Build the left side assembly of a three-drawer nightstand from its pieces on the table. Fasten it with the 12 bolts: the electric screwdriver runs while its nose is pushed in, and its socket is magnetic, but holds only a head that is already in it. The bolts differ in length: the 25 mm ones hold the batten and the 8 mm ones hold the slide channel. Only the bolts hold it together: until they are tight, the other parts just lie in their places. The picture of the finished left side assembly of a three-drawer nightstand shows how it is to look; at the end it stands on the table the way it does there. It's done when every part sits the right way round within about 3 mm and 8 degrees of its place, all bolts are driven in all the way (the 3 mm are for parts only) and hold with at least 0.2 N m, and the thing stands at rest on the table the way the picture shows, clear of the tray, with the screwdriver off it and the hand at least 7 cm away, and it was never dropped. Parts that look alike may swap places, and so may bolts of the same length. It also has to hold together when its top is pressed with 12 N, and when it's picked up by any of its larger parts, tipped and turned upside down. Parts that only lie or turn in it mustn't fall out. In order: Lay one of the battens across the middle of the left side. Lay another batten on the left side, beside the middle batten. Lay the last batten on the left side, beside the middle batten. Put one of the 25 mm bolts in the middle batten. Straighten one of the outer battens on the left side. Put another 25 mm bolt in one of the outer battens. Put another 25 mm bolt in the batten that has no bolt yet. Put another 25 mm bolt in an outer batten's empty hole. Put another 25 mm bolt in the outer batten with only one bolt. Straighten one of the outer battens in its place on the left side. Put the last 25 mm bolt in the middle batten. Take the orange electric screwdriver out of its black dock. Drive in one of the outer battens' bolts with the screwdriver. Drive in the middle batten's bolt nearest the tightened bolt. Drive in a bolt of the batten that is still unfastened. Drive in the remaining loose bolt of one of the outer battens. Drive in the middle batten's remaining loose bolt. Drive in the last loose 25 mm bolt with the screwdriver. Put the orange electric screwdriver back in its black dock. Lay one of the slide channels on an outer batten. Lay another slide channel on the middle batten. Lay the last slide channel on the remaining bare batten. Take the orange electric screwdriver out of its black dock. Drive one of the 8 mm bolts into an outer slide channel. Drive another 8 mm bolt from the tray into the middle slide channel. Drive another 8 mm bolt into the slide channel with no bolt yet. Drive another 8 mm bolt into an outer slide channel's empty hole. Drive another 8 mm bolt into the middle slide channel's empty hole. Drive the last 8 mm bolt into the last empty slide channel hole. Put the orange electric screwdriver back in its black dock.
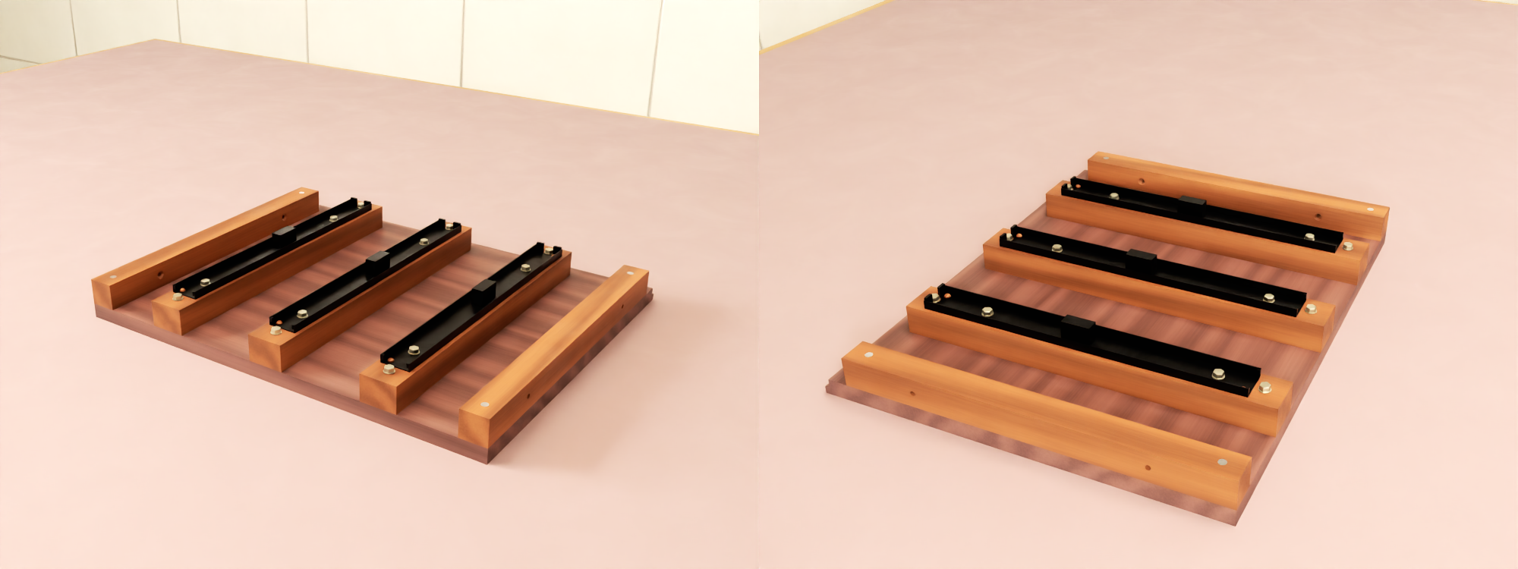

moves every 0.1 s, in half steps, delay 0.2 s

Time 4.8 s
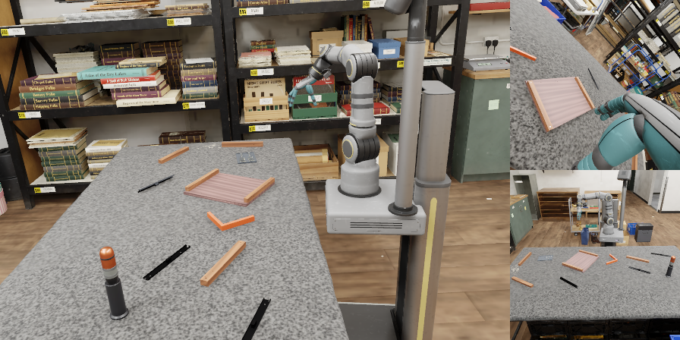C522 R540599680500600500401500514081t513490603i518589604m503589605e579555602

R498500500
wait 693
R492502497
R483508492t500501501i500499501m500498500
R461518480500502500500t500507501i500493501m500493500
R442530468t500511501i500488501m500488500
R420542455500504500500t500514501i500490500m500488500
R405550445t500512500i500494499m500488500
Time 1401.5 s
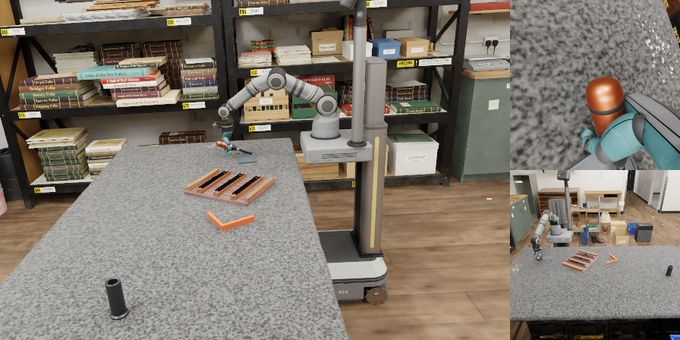C522 R455678773528581449467558574000t513533602i518540604m503536601e518586759

hold
hold
Ri498482490
Rt504519492
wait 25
R500498500
R498498500
R496498500502502500500
R492498501506504499500
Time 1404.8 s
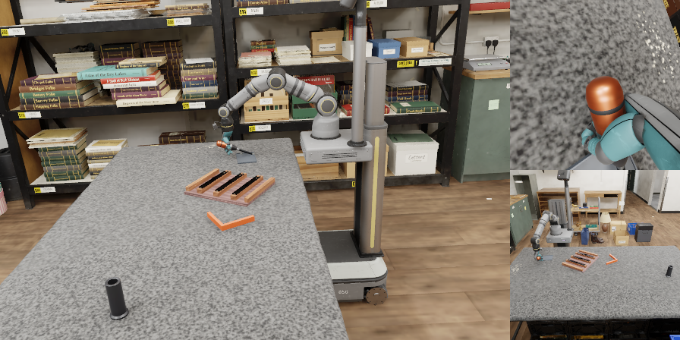C522 R455679773528581449467558574000t513533602i517540604m503536601e518586759

R490498503514506500500
R488500503523510503500
R491500505527512503500
R493500505527512503500
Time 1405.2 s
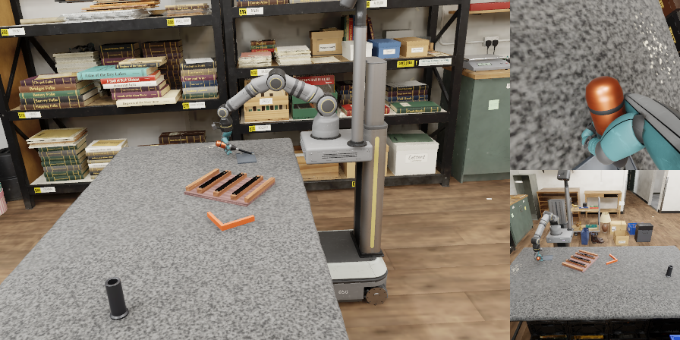C522 R454679774527583451468555577000t513533602i517540604m503536601e518587758

R496498502520508502500
hold
hold
hold
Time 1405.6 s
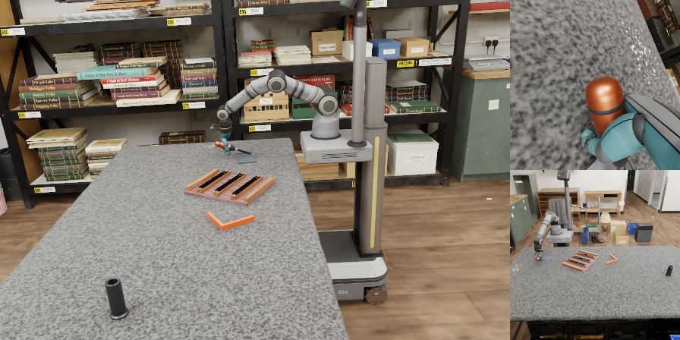C522 R453679774523589461472545585000t513533602i517540604m503536601e518588753

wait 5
Rt503518492
hold
hold
hold
hold
Rt504518493
Ri498482489
hold
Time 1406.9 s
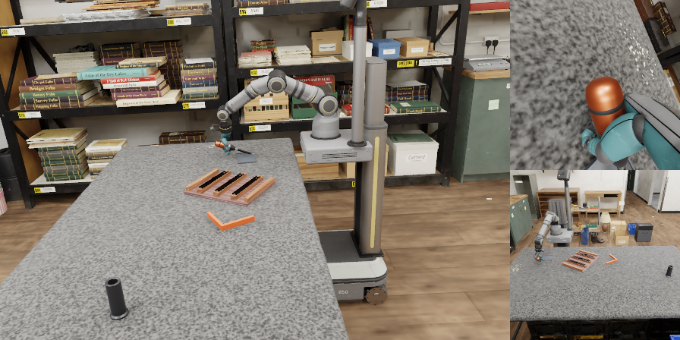C522 R452679774523590462472543586000t513533602i517540604m503536601e518588752

Rt504519492i498482490
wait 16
R498494500
R496490502
R489482509496502500500
R478478521490504499500
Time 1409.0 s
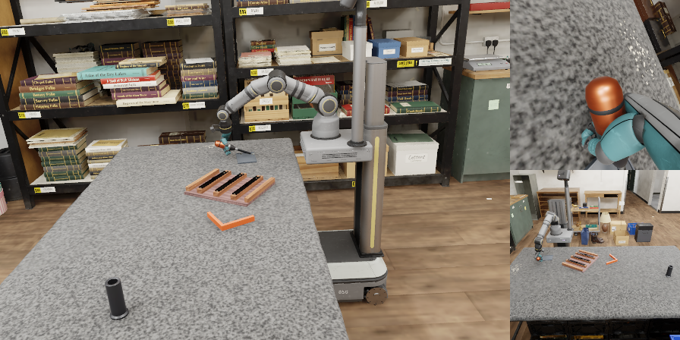C522 R452679774523590462472543586000t513533602i517539604m503536601e518588752

R465476542480506498500
R453478562473506497500
R456480568471506497500
R464486557476504499500
